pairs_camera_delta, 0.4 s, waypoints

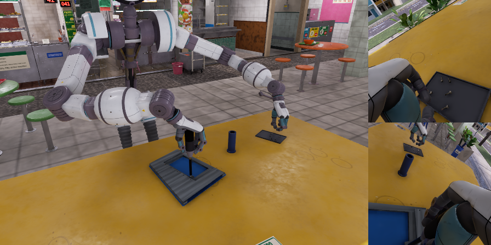R 26 111 1052, 0 91 41, 96 -11 25, 24, tips 20 31 152, 34 72 154, 9 77 154. L 543 42 1481, -8 93 37, -27 -38 89, 0, tips 24 -43 133, 27 -73 135, 8 -54 93. Base. Camera 1458, -3 -91 -42

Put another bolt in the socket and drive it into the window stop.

R: position x=+0 y=+6 z=+2 grip=-15 thumb thumb_x=+3 thumb_y=+31 thumb_z=-10 index index_x=-3 index_y=-15 index_z=-6 middle middle_x=-2 middle_y=-16 middle_z=-7 | L: position x=+0 y=+0 z=+0 grip=-1 thumb thumb_x=+0 thumb_y=+0 thumb_z=+0 index index_x=+0 index_y=+0 index_z=+0 middle middle_x=+0 middle_y=+0 middle_z=+0 | base forward=+0 left=+0 turn_left=+0.0
